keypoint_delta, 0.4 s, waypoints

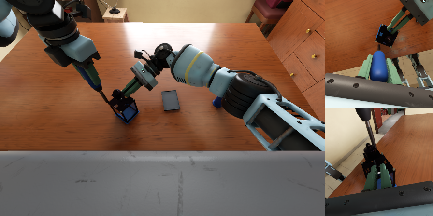R -143 414 310, -75 41 -52, -58 -1 82, 9. L -206 278 262, -1 100 -1, 87 1 -49, 31. Base. Head 0 60. Camera 1301, 0 87 50, 100 0 0

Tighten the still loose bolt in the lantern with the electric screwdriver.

R500501500503500495497500503 L492502511478500525528501475 B500500500 E499499
